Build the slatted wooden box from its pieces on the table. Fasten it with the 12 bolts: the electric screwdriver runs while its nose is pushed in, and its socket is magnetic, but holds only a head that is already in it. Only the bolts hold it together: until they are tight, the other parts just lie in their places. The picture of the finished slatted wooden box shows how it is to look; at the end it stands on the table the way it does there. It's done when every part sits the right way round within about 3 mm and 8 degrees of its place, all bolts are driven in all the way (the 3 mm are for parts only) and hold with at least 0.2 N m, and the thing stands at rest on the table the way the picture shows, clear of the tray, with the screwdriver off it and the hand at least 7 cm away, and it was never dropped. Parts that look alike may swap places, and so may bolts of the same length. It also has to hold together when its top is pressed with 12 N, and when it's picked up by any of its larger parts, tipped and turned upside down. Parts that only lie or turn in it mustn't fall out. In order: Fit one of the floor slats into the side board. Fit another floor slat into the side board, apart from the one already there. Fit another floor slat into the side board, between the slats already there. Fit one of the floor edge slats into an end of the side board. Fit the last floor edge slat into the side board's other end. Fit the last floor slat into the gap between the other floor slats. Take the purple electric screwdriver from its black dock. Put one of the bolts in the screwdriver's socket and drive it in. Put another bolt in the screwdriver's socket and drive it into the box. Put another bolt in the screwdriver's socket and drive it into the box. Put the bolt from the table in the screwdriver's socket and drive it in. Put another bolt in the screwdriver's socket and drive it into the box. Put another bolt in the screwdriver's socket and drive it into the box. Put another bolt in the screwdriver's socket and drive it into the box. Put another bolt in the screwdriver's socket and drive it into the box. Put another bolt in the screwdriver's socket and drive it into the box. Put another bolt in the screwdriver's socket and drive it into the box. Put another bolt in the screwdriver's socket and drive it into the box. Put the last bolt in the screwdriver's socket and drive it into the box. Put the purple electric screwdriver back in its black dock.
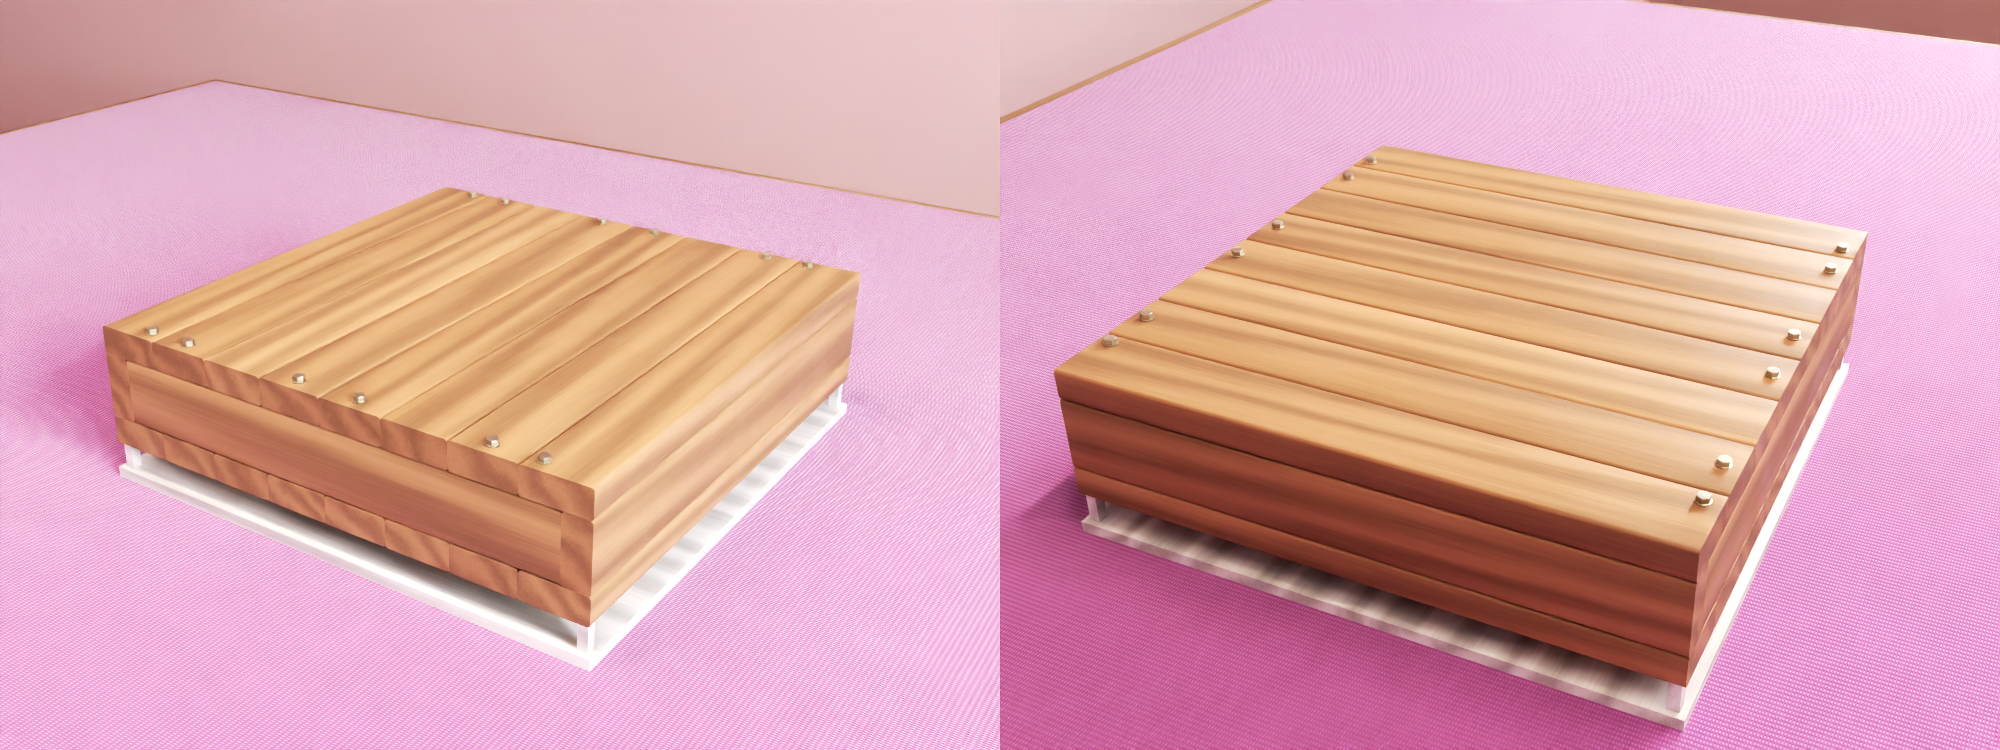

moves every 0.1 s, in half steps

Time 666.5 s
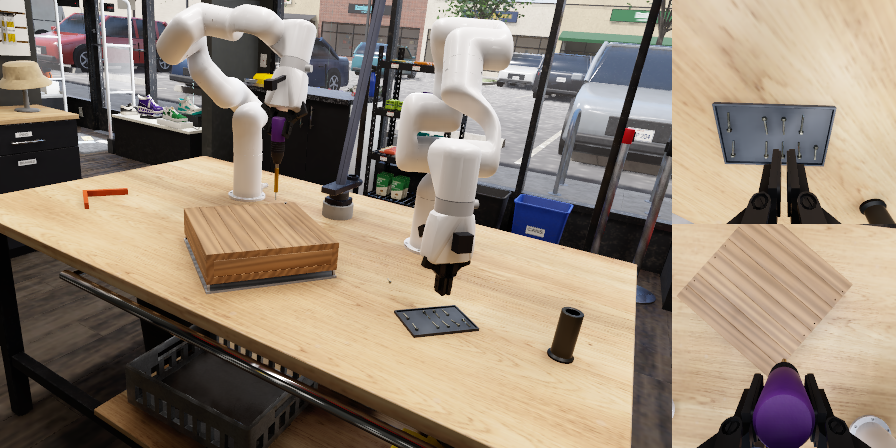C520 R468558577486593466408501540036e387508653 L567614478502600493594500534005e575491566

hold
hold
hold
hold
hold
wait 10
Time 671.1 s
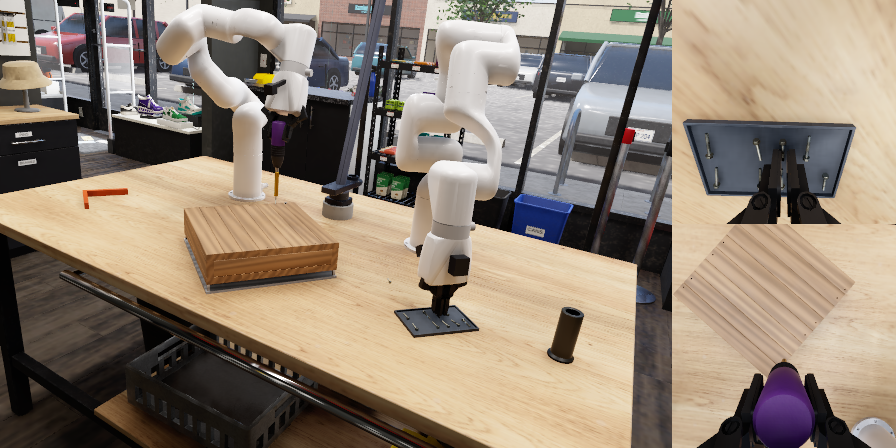C520 R469561577486593465408501540036e387508653 L567625478502600493594500534005e577493555

L500508500
R499502498 L497502502
R498502497 L496502505
L498502504
L499502503503500501500
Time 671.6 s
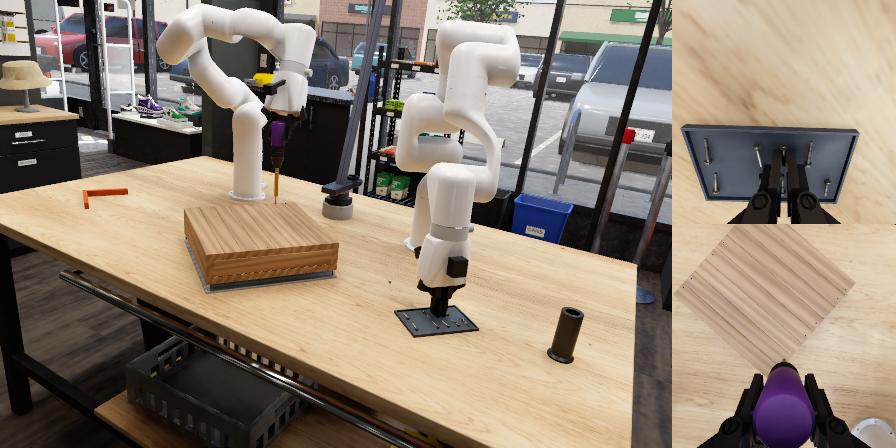C520 R469561576486593466408501540036e387507653 L567626478502600493594500534005e577493554

L499504503505500501500
R501504502 L501504502507500503500
R502506503 L501504502507500503500
R502506503
R502506503
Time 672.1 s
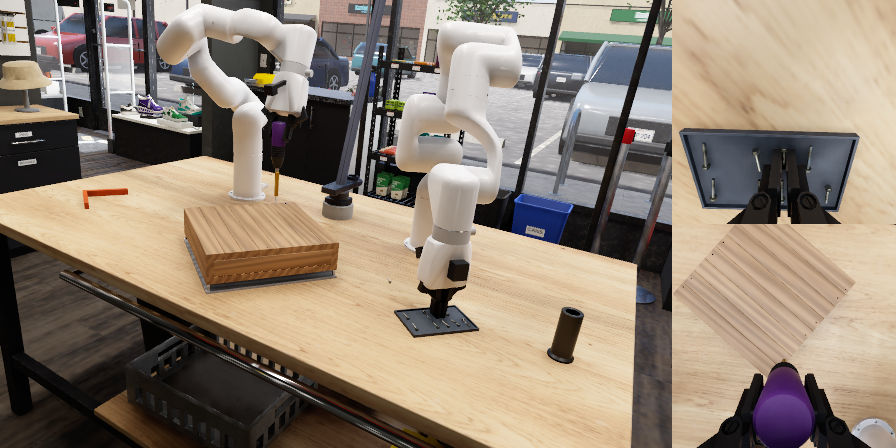C520 R469561577486593466408501540036e387507653 L567627479500600498594500534005e577494552

hold
hold
hold
hold
hold
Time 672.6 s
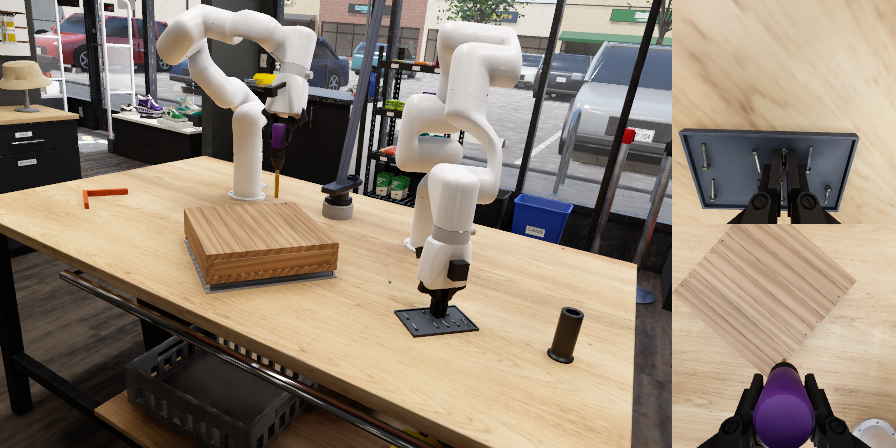C520 R469562577486593466408501540036e387507654 L567627479500600498594500534005e577494552

hold
hold
hold
hold
R500500500 L500500500502500499495
R500504500
